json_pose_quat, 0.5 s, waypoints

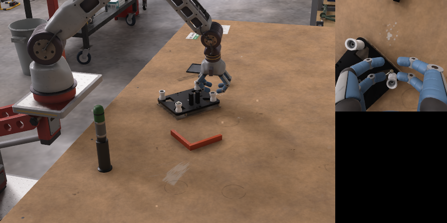R 848 268 56, -1 21 -98, 100 4 0, 24, tips 18 -20 131, 18 20 130, -18 20 130, -18 -20 131. Base. Camera 1272 -1524 928, -29 84 -46, 95 31 -4
{"arm": {"position": [0.848, 0.268, 0.056], "rotation": [0.076, -0.687, -0.719, -0.072], "gripper": 0.024, "thumb": [0.018, -0.020, 0.131], "index": [0.018, 0.020, 0.130], "middle": [-0.018, 0.020, 0.130], "ring": [-0.018, -0.020, 0.131]}, "base": [0.000, 0.000, 0.000]}

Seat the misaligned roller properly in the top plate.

{"arm": {"position": [0.848, 0.267, 0.047], "rotation": [0.075, -0.688, -0.718, -0.071], "gripper": 0.014, "thumb": [0.018, -0.013, 0.129], "index": [0.018, 0.013, 0.127], "middle": [-0.018, 0.013, 0.127], "ring": [-0.018, -0.013, 0.128]}}
